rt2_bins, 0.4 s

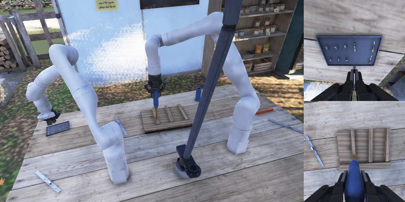R 395 43 993, 0 -1 -100, -12 -99 1, 32. L 555 717 824, 37 6 -93, -17 99 0, 2. Camera -545 268 1596, 81 -17 -56, -24 -97 -5

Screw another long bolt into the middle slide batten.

0 128 128 126 128 128 128 189 126 121 130 131 127 112 252
